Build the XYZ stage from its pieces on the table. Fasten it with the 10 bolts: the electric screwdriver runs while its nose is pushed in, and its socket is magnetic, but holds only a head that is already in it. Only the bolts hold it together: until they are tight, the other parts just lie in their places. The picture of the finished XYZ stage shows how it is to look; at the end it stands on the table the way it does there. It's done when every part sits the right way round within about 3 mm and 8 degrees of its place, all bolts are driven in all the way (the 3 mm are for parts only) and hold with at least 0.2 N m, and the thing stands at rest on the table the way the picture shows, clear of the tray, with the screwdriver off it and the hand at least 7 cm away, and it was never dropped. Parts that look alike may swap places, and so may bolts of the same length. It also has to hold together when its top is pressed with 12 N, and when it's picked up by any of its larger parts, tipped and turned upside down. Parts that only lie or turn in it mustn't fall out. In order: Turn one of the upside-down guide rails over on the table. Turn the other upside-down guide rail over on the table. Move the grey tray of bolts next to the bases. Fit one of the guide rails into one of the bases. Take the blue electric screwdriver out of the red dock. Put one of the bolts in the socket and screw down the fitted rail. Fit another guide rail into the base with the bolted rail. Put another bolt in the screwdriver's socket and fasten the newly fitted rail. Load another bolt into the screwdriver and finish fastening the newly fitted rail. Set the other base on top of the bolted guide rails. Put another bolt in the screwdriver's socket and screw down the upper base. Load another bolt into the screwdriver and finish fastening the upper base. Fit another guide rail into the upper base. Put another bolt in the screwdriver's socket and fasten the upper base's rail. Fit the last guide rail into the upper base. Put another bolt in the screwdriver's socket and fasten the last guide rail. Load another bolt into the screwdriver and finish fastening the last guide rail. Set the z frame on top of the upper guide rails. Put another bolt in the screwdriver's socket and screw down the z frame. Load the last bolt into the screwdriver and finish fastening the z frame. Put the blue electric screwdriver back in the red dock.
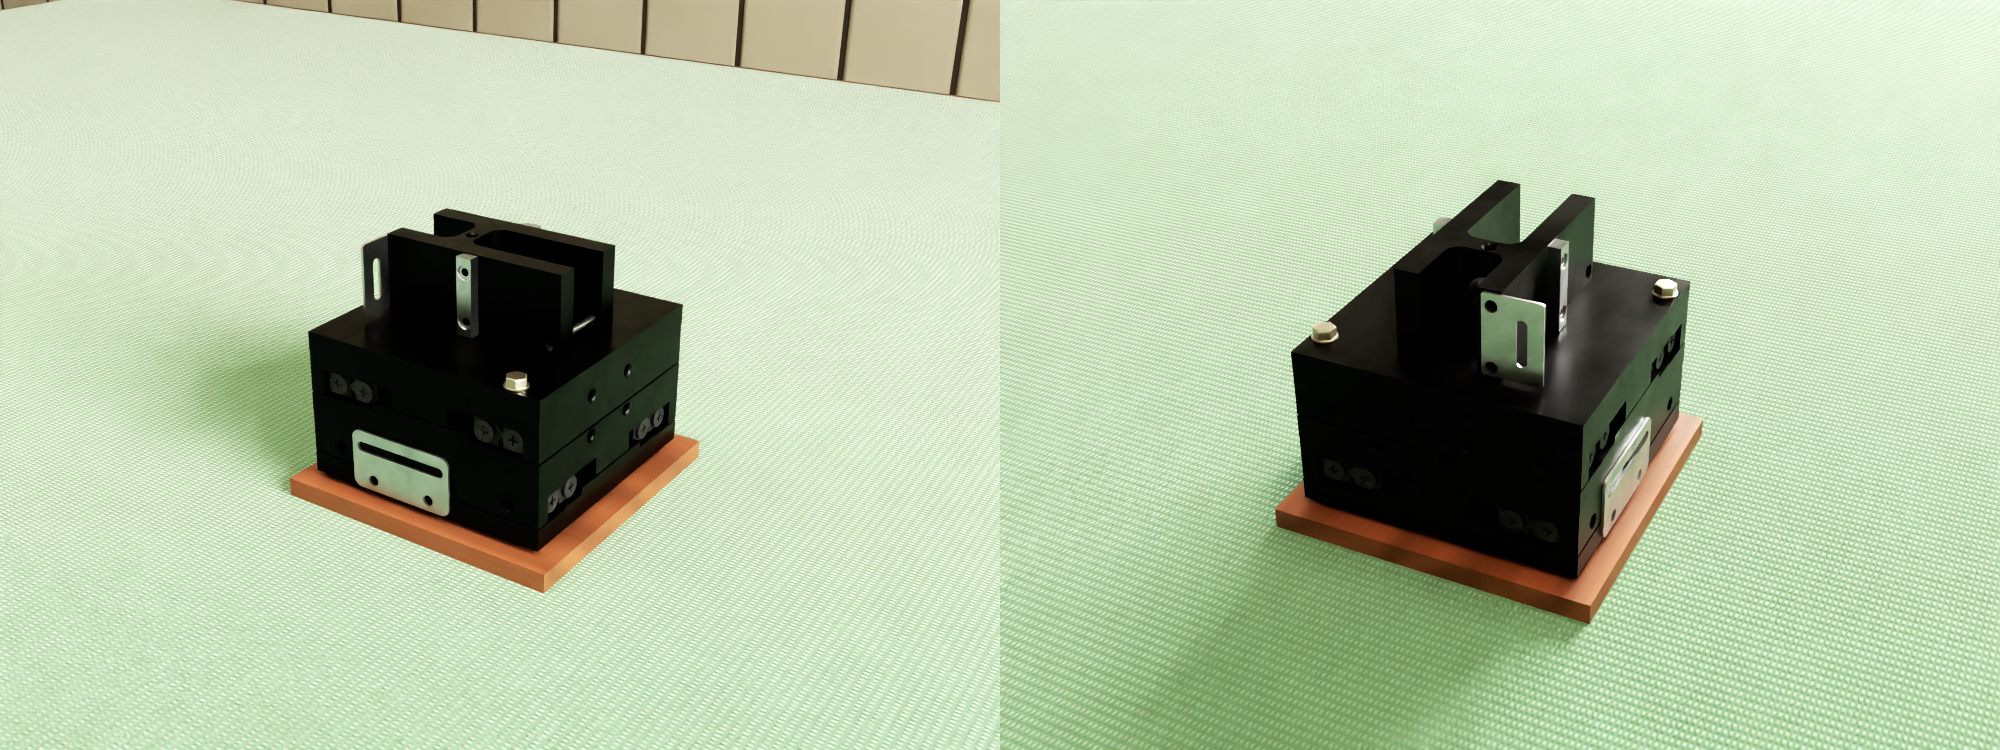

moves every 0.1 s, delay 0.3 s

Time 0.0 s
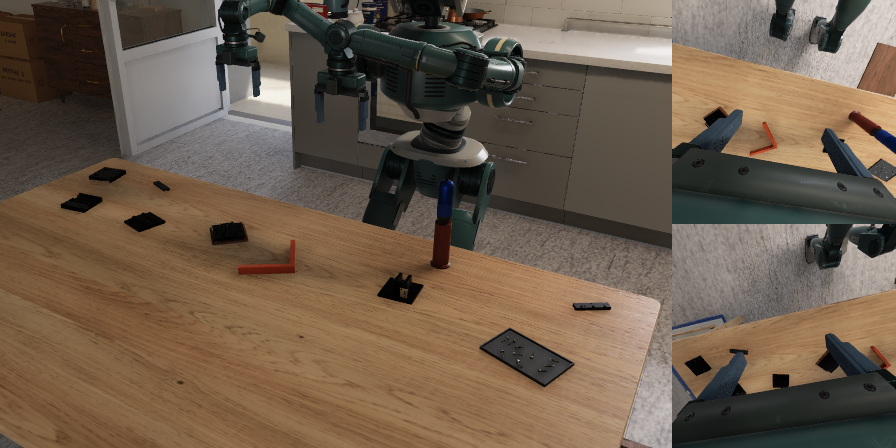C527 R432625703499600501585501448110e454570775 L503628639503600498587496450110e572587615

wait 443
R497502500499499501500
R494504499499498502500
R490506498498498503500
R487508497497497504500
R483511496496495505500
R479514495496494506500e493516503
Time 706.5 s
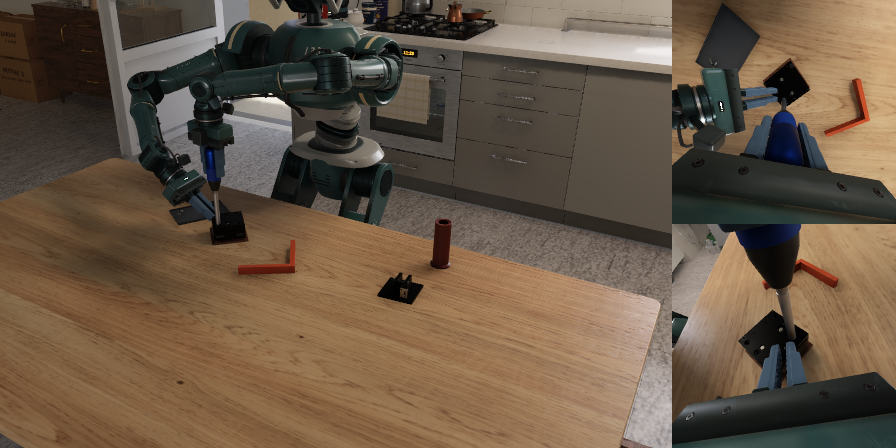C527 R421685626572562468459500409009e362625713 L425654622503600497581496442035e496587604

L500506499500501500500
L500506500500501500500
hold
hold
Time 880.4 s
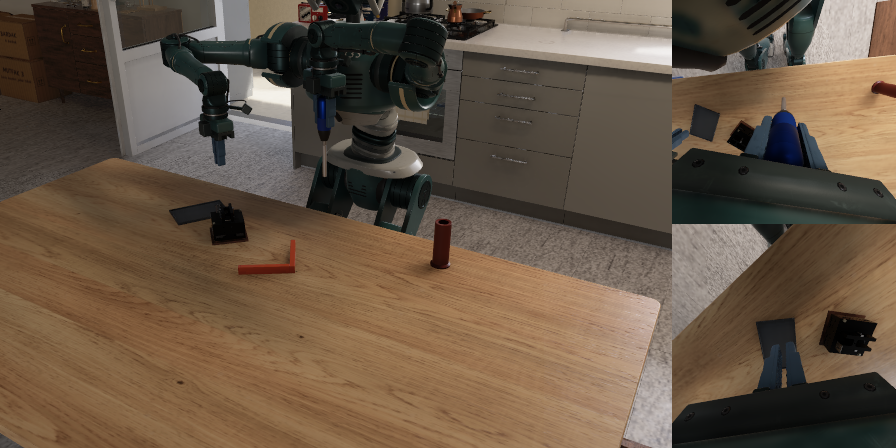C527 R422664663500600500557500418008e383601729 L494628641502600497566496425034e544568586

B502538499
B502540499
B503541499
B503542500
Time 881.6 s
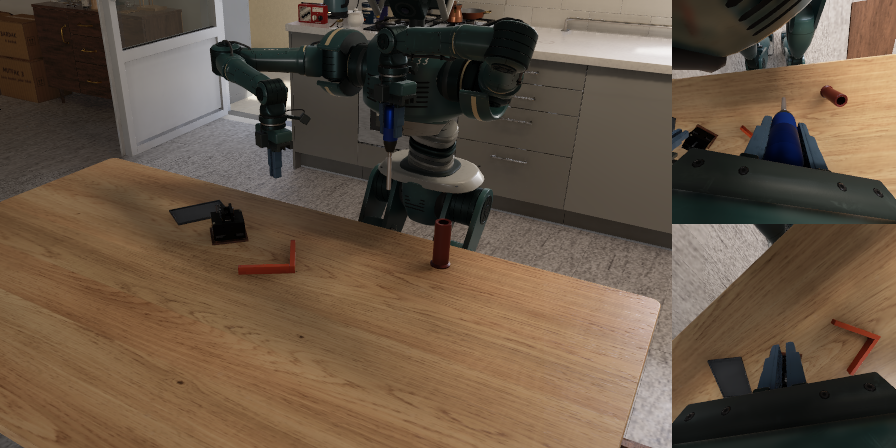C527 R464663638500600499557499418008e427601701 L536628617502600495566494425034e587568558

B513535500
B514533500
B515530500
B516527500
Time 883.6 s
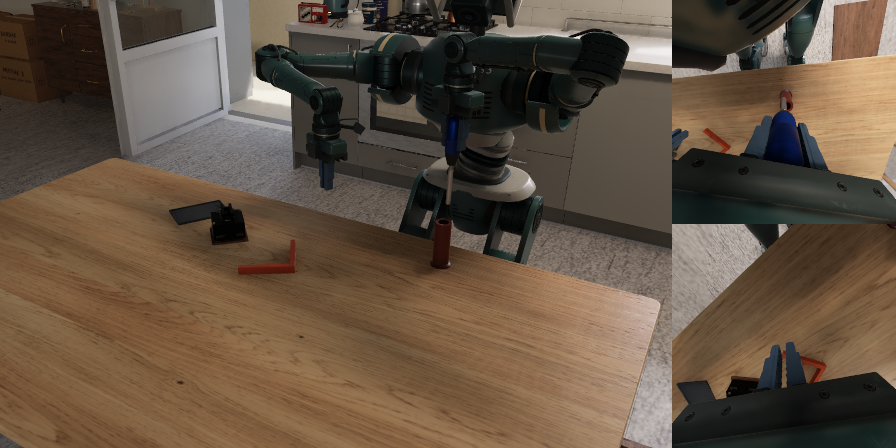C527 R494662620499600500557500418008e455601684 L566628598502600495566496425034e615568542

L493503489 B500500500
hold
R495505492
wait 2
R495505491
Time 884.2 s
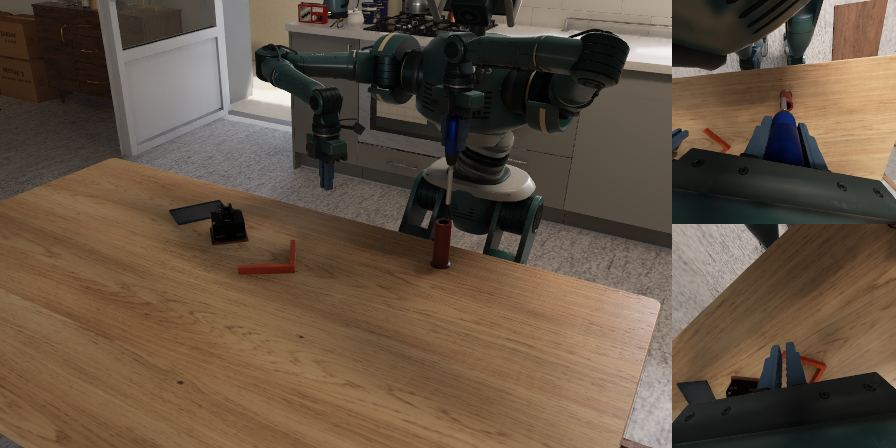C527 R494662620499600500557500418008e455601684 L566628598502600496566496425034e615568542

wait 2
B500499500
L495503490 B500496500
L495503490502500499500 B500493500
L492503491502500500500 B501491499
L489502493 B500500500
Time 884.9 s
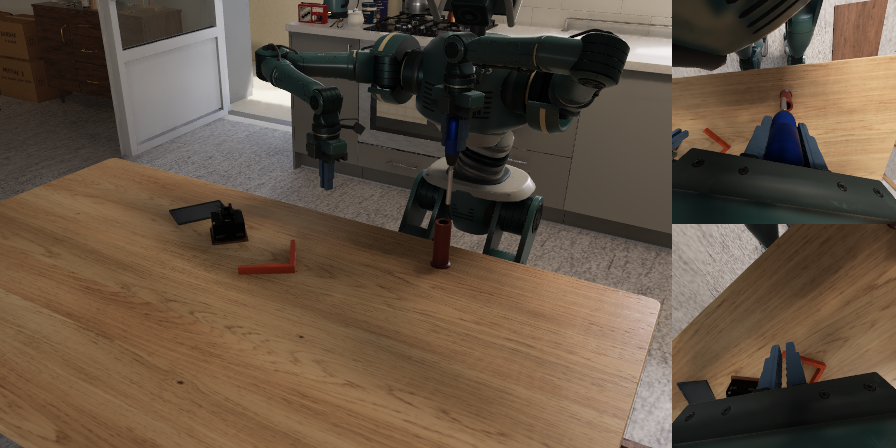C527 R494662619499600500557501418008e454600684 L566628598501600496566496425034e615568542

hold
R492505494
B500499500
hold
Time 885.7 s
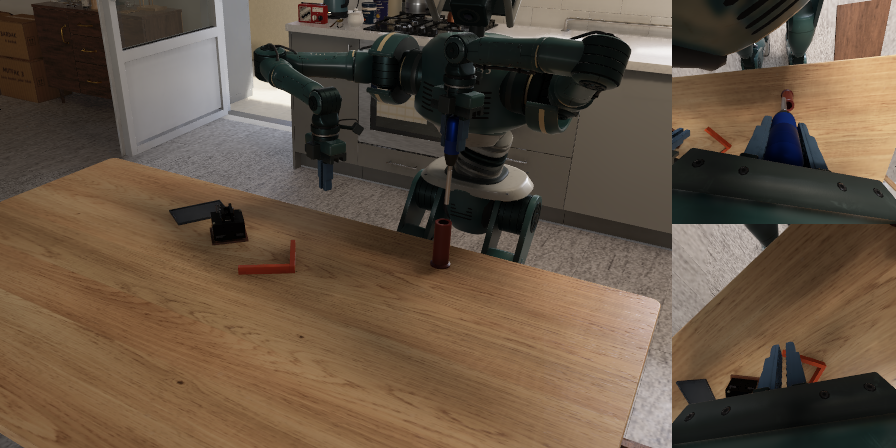C527 R493663619499600500557501418008e453601684 L565628598500600497566497425034e616568542

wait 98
R495505495 L493503492
R495506497 L492504488
R495508500502501499500 L490506484
R495508500502502498500 L488509479501501498500
R494508499 L488511477
L489511480501501498500
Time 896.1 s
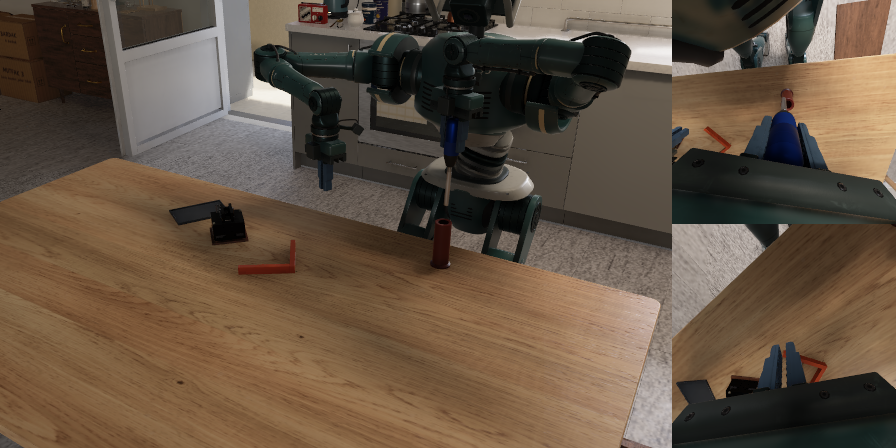C527 R493663620499600500557501418008e454601685 L564629596500600497566497425034e616570542

R495505496 L490508484
L491505488
hold
hold
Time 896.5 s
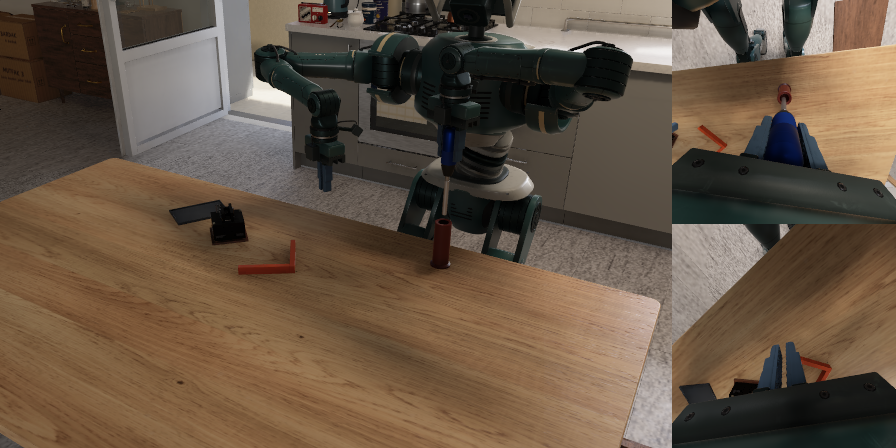C527 R493664622500600501556501417008e454601686 L562632591502600497565496424034e617573540

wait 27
L494504494
L495506495
L495511495
L495515494
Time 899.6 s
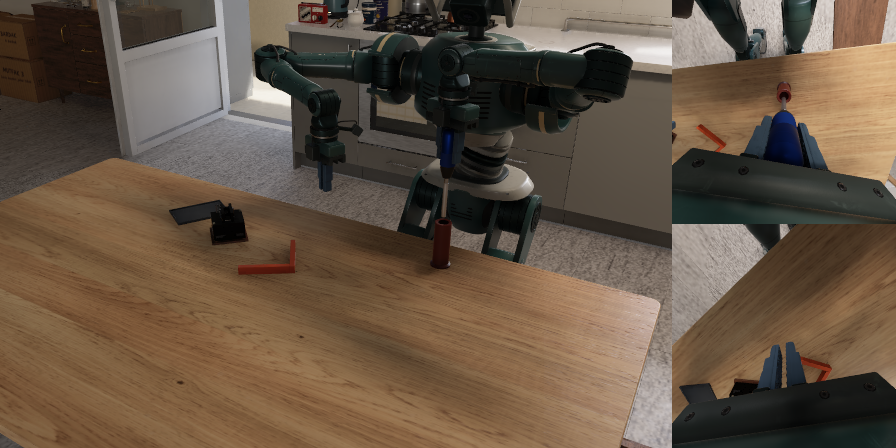C527 R493664622500600501556501417008e454601686 L562632590502600497565496424034e617573540

L495517493
L494518493
L494521493e498506498
L494525493
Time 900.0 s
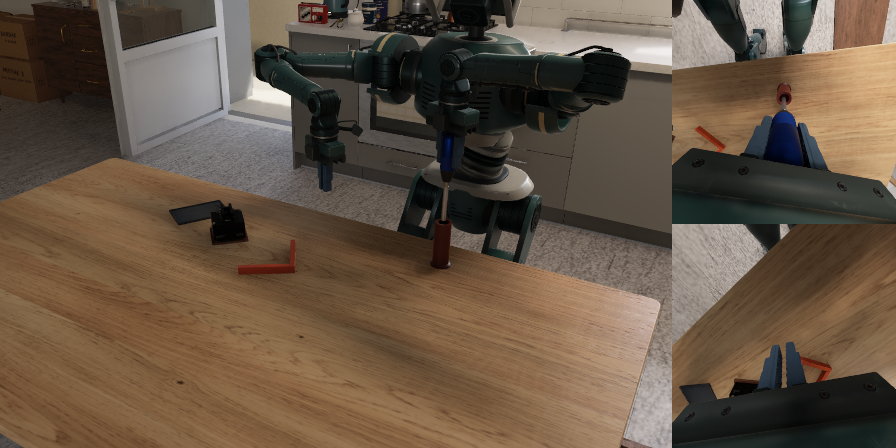C527 R493664622500600501556501417008e454601686 L563636591502600497565496424034e616576539

L495530494
L495534494
L494534494
L494532494
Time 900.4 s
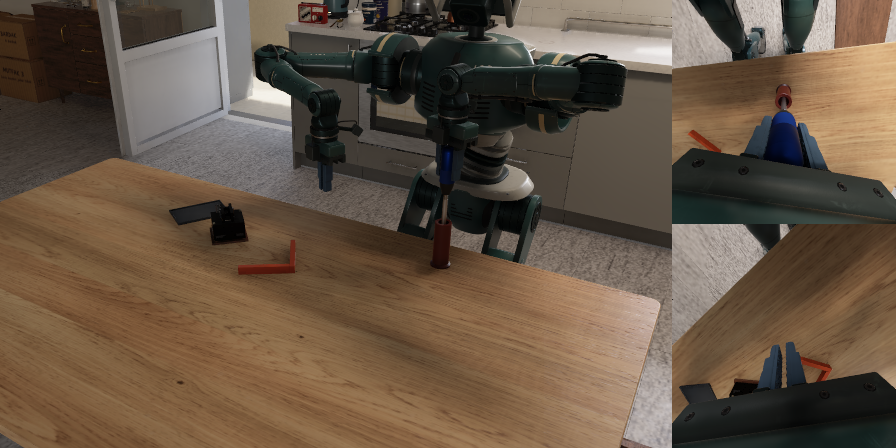C527 R493664622500600501556501417008e454601686 L563644590502600497565496424034e615578539

L494527494
L495520494e497507499
L495513494
L495508494
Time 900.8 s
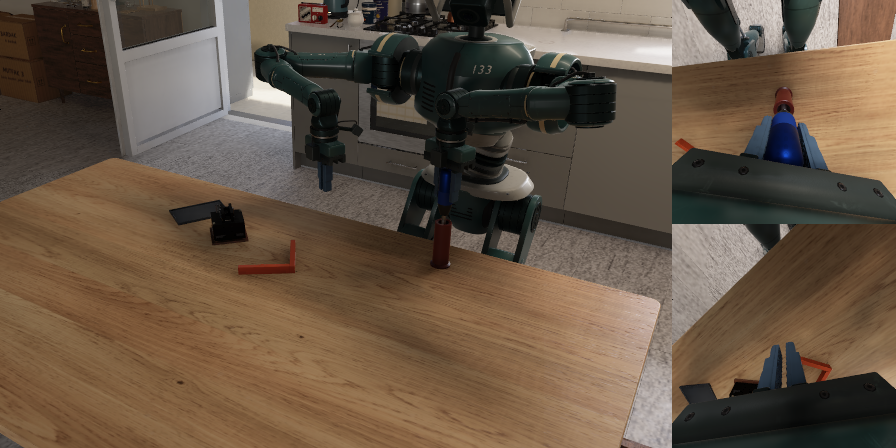C527 R493664622500600501556501417008e454601686 L562659590502600497565496424034e612587537

hold
L495504494501500499526
L495503494
hold
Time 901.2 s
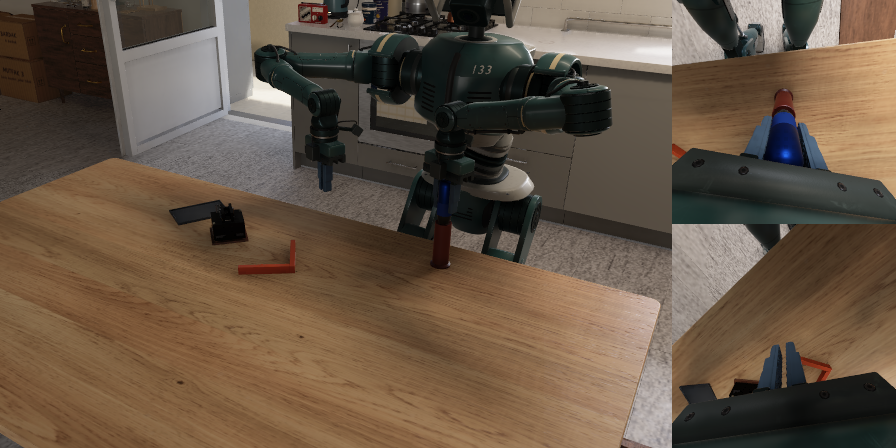C527 R493664622500600501556501417008e454601686 L562663590502600497565496424034e611589537

hold
hold
hold
hold
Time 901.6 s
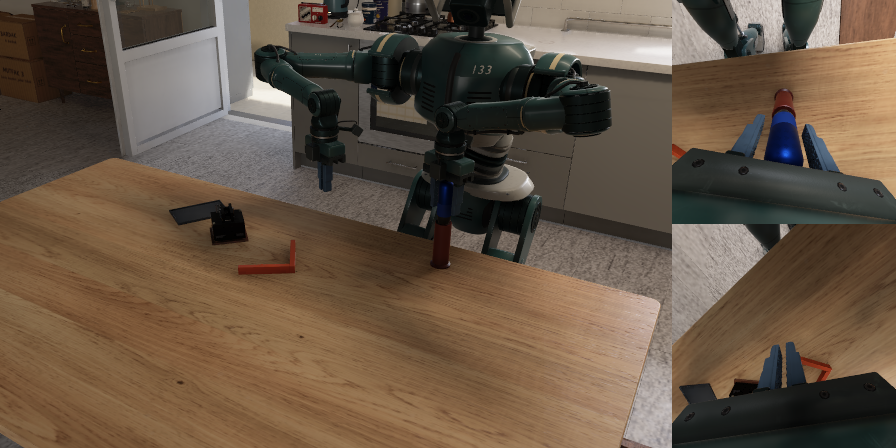C527 R493664622500600501556501417008e454601686 L562663590502600497565496424060e611589537

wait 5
L495502494
L496497494
L496490494
L495481494
L494474494
L494470494
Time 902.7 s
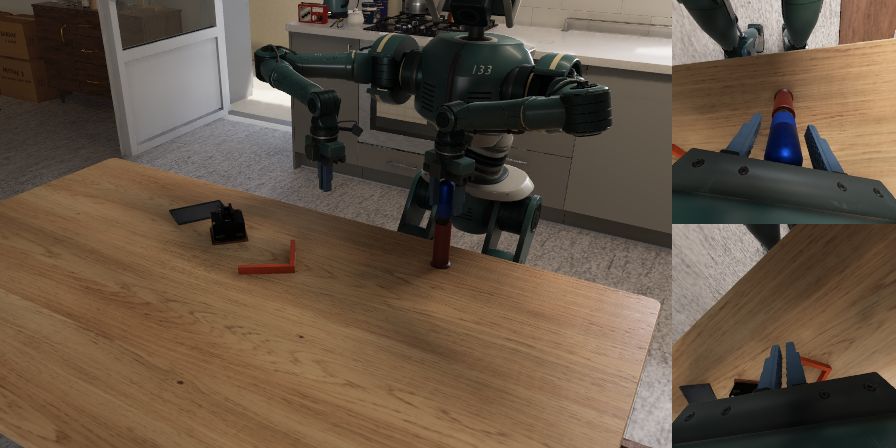C527 R493664622500600501556501417008e454602686 L563662590502600497565496424060e611588537

L494469494e508480504
L495469495
L495473495
L494481493
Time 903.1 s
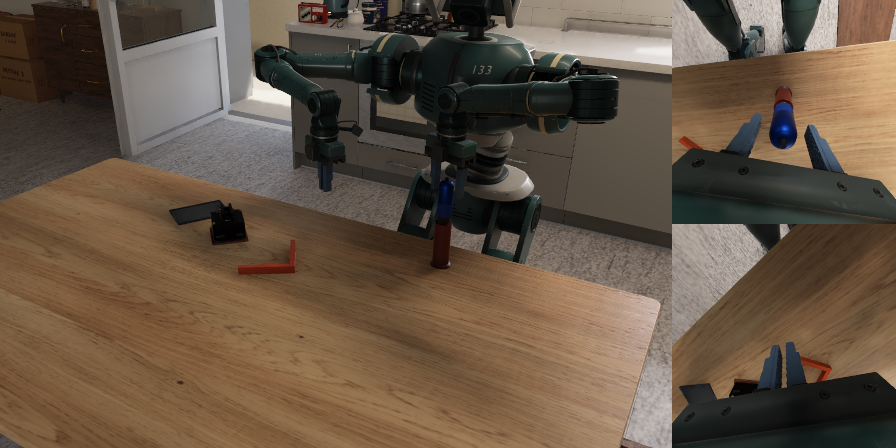C527 R493664622500600501556501417008e454602686 L563651590502600496565496424060e614582538

L493490492
L494497492
L494501493
hold
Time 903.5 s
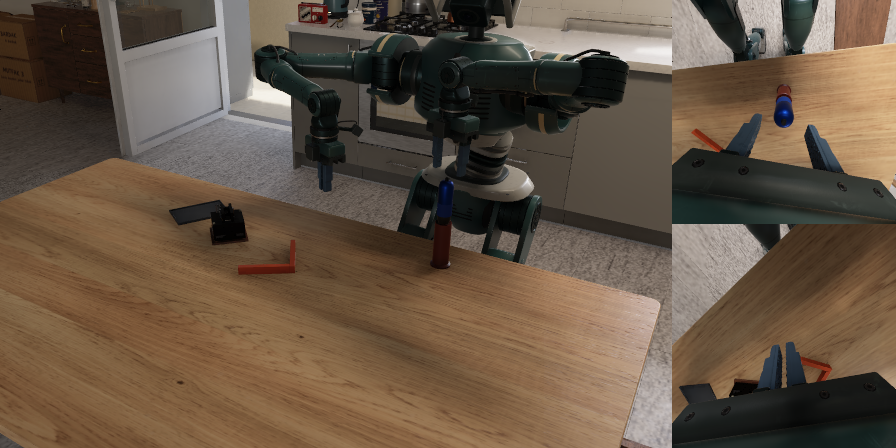C527 R493664622500600501556501417008e454602686 L563638591502600496565496424060e616576539

hold
hold
hold
hold
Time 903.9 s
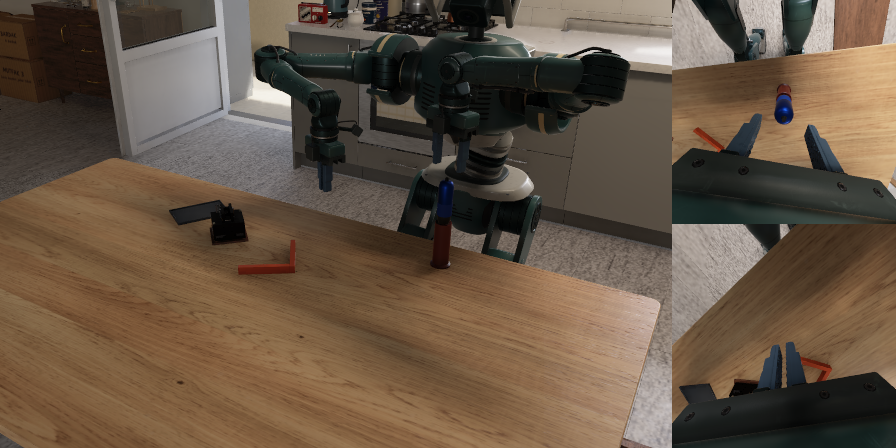C527 R493664622500600501556501417008e454602686 L563637591502600497565496424060e616575540

hold
hold
hold
hold
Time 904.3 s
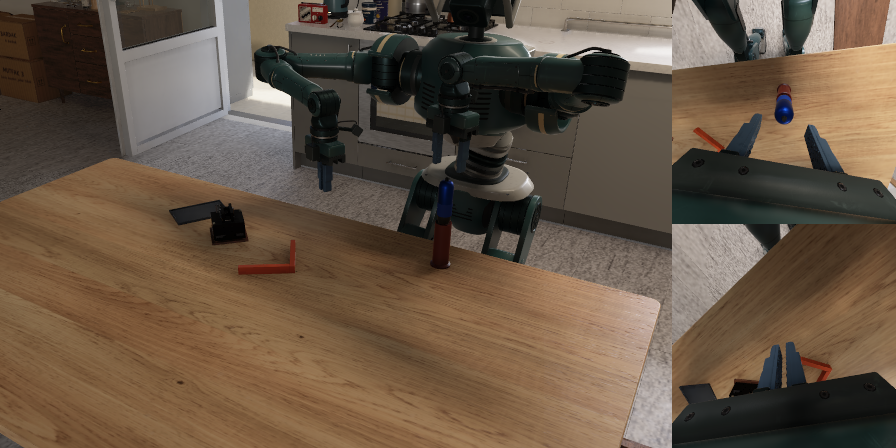C527 R493664622500600501556501417008e454602686 L563637591502600497565496424060e616575540

hold
hold
hold
hold
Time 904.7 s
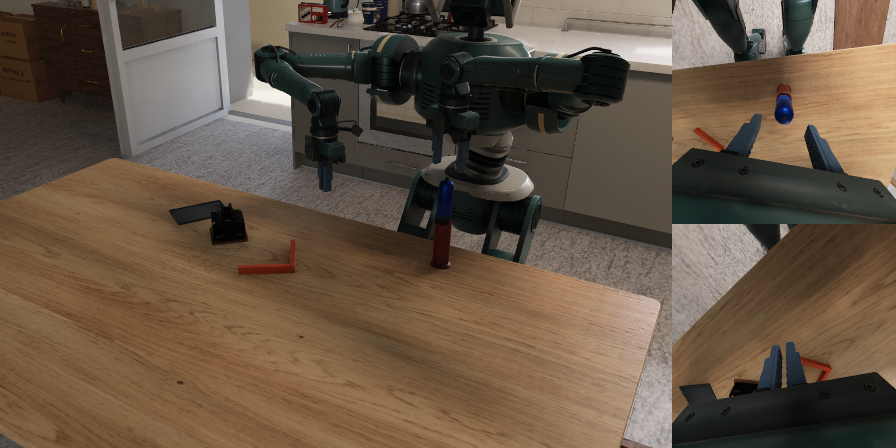C527 R493664622500600501556501417008e454602686 L563637591502600497565496424060e616575540

done
